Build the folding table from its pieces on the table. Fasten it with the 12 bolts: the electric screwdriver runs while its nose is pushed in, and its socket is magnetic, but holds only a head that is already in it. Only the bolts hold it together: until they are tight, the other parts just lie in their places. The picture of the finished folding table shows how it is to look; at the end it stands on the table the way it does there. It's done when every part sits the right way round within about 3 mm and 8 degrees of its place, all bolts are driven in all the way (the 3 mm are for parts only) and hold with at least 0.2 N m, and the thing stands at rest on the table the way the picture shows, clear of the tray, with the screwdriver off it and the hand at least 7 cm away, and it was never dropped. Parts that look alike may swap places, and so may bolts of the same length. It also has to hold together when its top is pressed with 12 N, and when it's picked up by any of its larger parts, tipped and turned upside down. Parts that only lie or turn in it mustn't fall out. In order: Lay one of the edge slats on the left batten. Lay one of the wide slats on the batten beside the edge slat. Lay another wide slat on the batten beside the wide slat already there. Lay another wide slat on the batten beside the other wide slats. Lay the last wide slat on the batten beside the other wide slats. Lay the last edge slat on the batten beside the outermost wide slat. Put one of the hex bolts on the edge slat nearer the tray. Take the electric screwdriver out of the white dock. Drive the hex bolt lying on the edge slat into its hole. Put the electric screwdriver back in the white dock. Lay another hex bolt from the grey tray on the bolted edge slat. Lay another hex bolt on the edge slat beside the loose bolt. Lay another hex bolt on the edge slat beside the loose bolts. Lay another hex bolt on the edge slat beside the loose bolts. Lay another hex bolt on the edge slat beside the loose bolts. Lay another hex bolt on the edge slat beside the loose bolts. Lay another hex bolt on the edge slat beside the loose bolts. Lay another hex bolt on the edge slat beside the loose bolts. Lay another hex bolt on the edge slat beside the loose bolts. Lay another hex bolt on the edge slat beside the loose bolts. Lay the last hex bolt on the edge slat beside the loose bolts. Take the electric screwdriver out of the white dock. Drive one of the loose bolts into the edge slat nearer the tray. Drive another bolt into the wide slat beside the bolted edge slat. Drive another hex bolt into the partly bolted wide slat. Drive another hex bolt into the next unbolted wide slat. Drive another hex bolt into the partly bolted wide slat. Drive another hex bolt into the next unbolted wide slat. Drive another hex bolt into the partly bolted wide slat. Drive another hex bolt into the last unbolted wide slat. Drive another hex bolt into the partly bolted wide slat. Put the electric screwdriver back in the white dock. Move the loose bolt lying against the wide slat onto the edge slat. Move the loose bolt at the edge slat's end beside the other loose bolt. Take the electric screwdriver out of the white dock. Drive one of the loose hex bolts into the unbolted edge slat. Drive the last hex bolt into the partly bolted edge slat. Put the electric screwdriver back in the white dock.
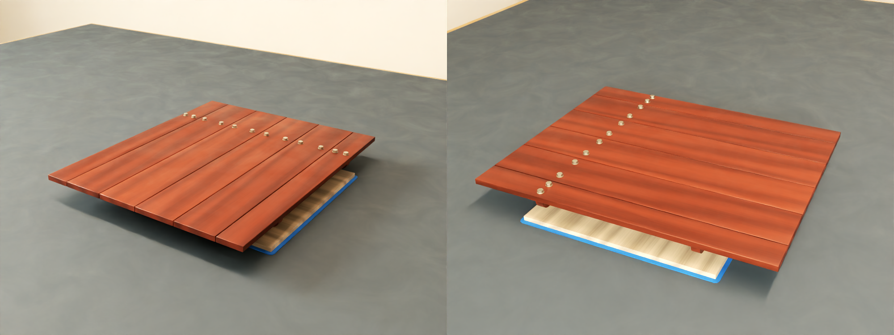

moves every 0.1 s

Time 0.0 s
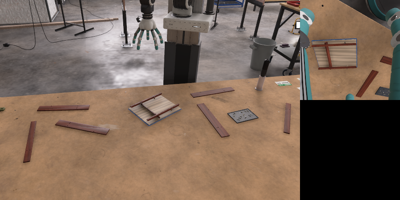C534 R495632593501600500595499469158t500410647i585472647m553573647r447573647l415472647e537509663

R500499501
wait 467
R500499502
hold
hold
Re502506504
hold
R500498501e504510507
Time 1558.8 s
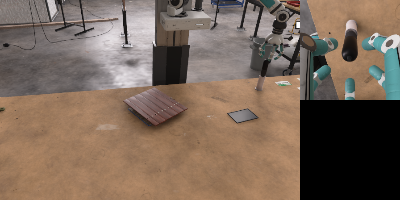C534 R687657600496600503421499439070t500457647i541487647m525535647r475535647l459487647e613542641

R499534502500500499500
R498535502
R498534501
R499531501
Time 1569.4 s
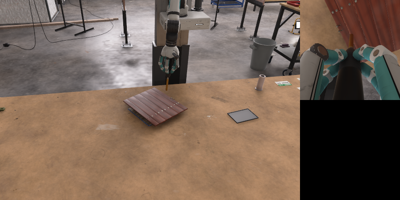C534 R526660558494600496417497555027t500479646i520494647m512518646r487518647l480494646e538518623

R512502509497460509500
R512503509498460510500i468511476
R513504509500460511500
R513504509501460512500
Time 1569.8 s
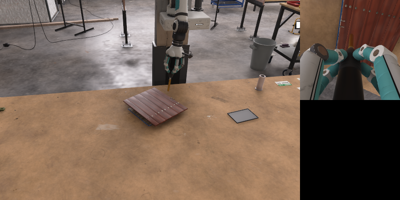C534 R531662561483598487401483499027t500479646i520494647m512518646r487518647l480494646e543516625

R512503509502461512500
R511503509503461513500m479472475
R511503509503461514500
R511503509504462515500
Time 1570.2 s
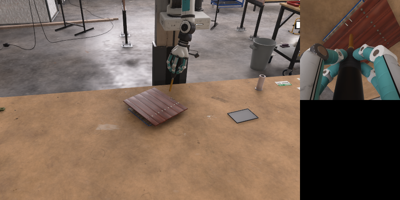C534 R536664565474594479423467445027t500479646i520494647m513518646r487518647l480494646e548515626

R511503508506463516500
R511504508507463517500
R510505508507463518500
R510505509508464518500r521472474
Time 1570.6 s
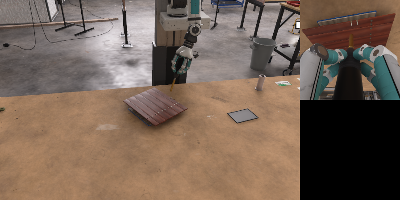C534 R540666568464589471473461412027t500479646i520494647m513518646r487518647l480494646e555516625

R510505510510465519500
R511506509511465520500
R511507509511466521500m479473475
R511507509512467521500
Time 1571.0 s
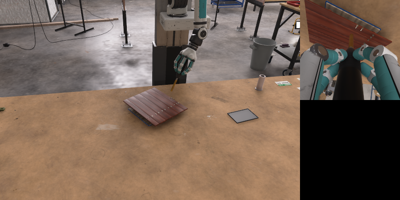C534 R545669571455582464531477408027t500479646i520493647m513518646r488518647l480494646e563520622

R511507509513468522500
R510508509514469523500
R510509509515470523500
R510510509516471524500
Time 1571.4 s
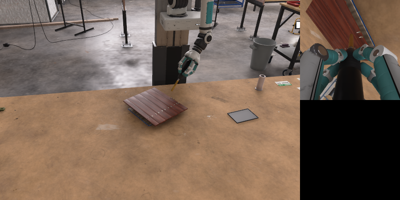C534 R549673575447573458571513431027t500479646i520494647m513518646r488518647l480494646e573526619

R511510509516471525500
R511510509517472525500
R511511508518473526500
R510511508519475526500
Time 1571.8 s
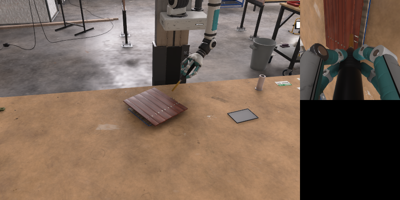C534 R554678577439563452579555472027t500479646i520494647m513518646r488518647l480494646e585536617

R510511508519476527500
R511511508520476527500
R511512509521477528500
R510512509521479529500
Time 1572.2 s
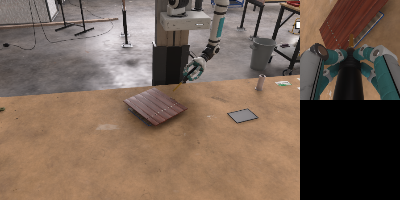C534 R559683581433552447551584517027t500479646i520494647m512518646r488518647l480494646e597547617

R510512509521480529500t500522487
R510512509522481529500r521471474
R510513508523483530500
R510513508523484530500
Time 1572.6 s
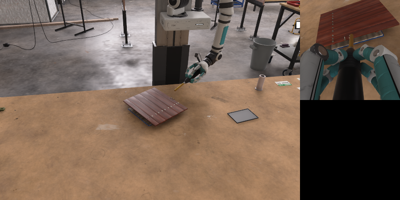C534 R563688584427539443503584554027t500479646i520494647m512518646r488518647l480494646e607561619

R511513508524485530500r521471475l531513477
R510512508524486531500
R509513508524488531500
R509515507525489531500
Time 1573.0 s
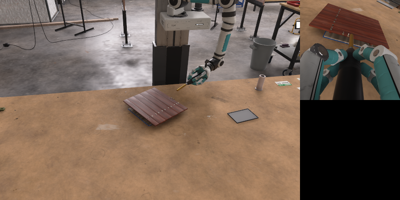C534 R568694587424526440458551575027t500479646i520494646m512518646r487518647l480494646e615574624

R505518504521492525500
R496522499512495514500
R489520494504498505500
R487512492
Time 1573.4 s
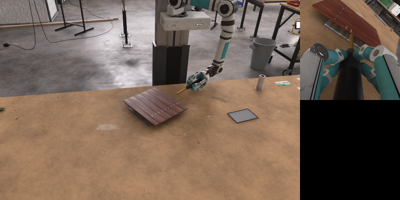C534 R566703585423520439446530579027t500479646i520494646m512518646r487518647l480494646e616587623

R490503494i468511477
R495499498
hold
hold
hold
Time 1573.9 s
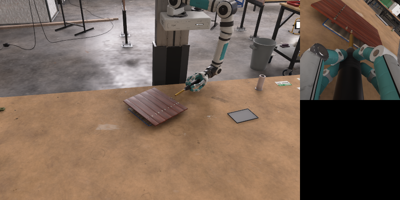C534 R564703584423520439446530578027t500479646i520494646m512518646r488518647l480494646e614589621

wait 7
Rm480472475
Rr520471474
hold
hold
hold
hold
hold
Rr521471474
hold
R498499500i468510477l531514476
R497499498
R495499496
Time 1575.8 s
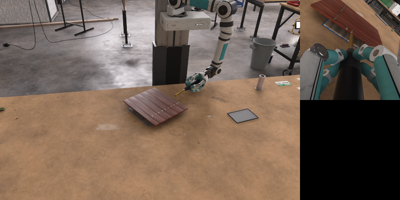C534 R564703583423520439446530578027t500479646i520493647m513517646r488518647l479494646e613589621

R493500495l531513477
R493500496i469511477
hold
Rr520471474
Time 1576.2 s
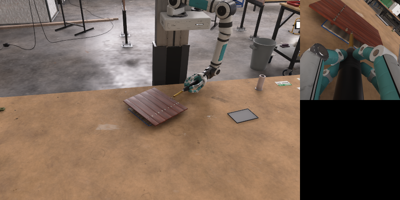C534 R562703582423520439446530578027t500479646i520493646m513518646r488518647l479494646e611589619

hold
Rm479473475
R499499500
hold
R498499499i469511477
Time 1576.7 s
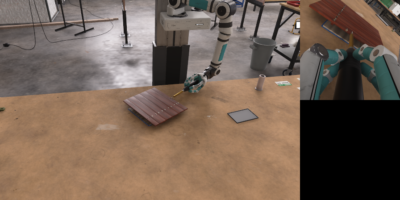C534 R562704582423520439446530578027t500479646i520493646m513518646r488518647l479494646e611589619

R495499498
R494499497
hold
Rl531512476
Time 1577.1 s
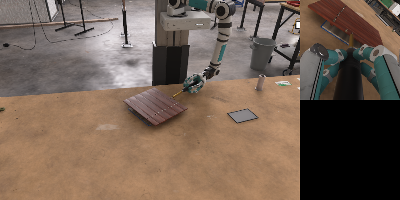C534 R560704580423520439446530578027t500479646i520494646m512518646r487518647l479494646e610589617

hold
hold
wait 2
R499498500l531513476
R497499499
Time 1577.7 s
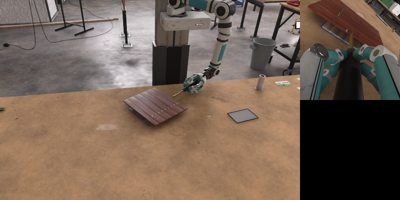C534 R560703580423520439446530578027t500479646i520494646m512518646r487518647l480494646e610589617

R495499498
R495499498
R496499499
R497499499
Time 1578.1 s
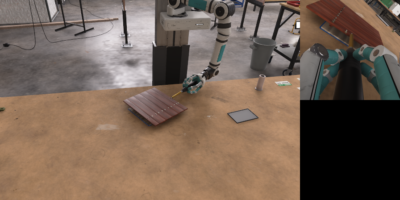C534 R559704579423520439446530578027t500479646i520494646m512518646r487518647l480494646e609589616

R497500499
R497500499t500521487
R497501499
R497502499
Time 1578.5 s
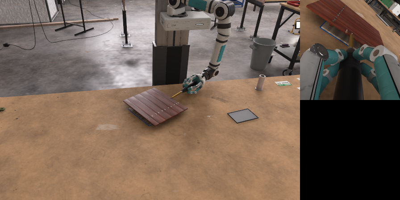C534 R559704579423520439446530578027t500479646i520494646m512518646r487518647l480494646e609590616

R497502499
R497501499r520470474
hold
R496500498i469511478
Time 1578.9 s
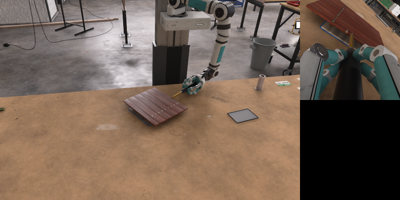C534 R558705579423520439446530578027t500479646i520494646m512518646r487518647l480494646e608591615

R496500497
R495500497
R495500497
R496500498501500499500
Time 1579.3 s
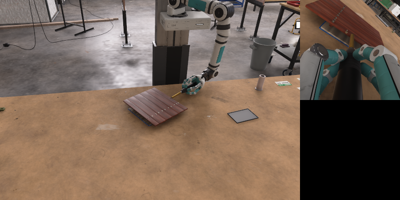C534 R558705578423520439446530578027t500479646i520494646m512518646r487518647l480494646e607591615

hold
R498498500
R500497501
R502496502
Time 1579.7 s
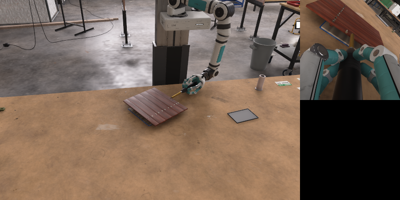C534 R558704579423520439446530579027t500479646i520494646m512518646r487518647l479494646e608590615

R503495504
R505495506l531514476
R509496509i469510478
R513497511
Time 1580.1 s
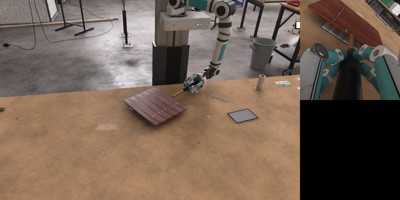C534 R561703581423521439446530579027t500479646i520494646m512518646r487518647l479494646e610589617

R514498512499500501500r521471473
R509499508
R502499503500500500500
hold
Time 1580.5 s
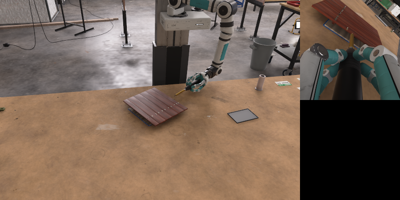C534 R565703584423520439445530578027t500479646i520494646m512518646r487518646l479494646e614589621

hold
hold
hold
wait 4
Rm481472476
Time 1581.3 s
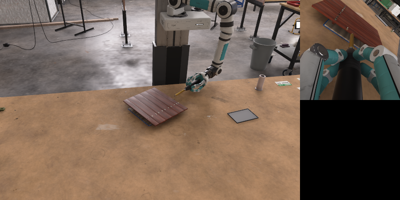C534 R565703584423520439445530578027t500479646i520494646m512518646r487518646l479494646e614589621

Ri469510479
hold
Rl531514476
Rm480473476
hold
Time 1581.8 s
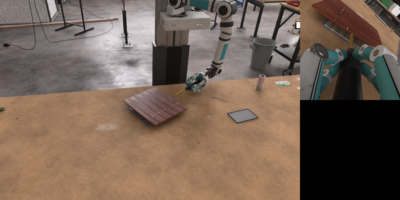C534 R565703584423520439445530578027t500479646i520494646m512518646r487518646l479494646e614589621

hold
R498498500
R494494496502500497500
R490488490504500494500
R483480482507500491500t499521487
